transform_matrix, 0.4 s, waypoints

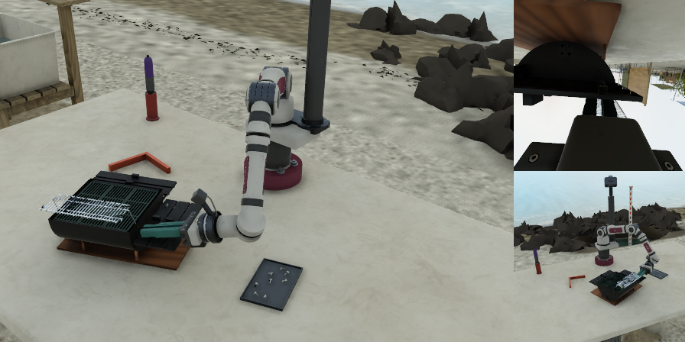R 508 43 92, 41 -88 -24, 91 42 1, 7. Camera 1178 902 839, -68 -55 -49, -64 77 1
matrix: -0.092 0.907 0.411 0.508 0.227 0.422 -0.878 0.043 -0.970 0.012 -0.244 0.092; gripper: 0.007

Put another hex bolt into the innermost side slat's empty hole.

matrix: -0.128 0.903 0.411 0.508 0.240 0.430 -0.870 0.043 -0.962 -0.013 -0.271 0.092; gripper: 0.014
